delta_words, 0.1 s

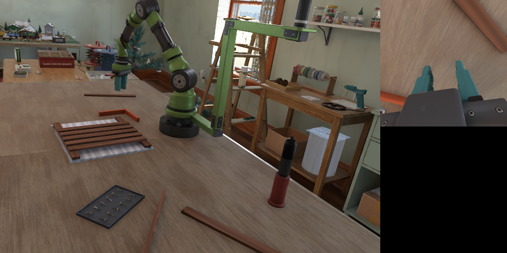R -310 401 1506, -3 100 1, 37 1 93, 40. Camera 476, 4 36 93, 99 -11 0

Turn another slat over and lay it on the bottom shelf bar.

R right 13 up 1 away 49 ccw 16 tipright 1
